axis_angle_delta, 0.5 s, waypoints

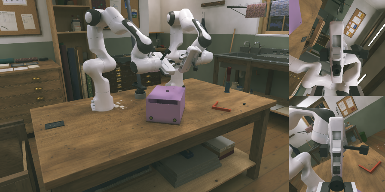R 449 -9 369, 0 100 -1, 87 0 -50, 20. L 449 61 371, 0 -100 0, 50 0 87, 36. Camera 1519 -845 592, -82 48 -32, 51 86 -3

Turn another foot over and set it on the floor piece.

right position: 0.0 0.0 0.0; gripper: 1.6
left position: 0.0 -4.3 -0.1
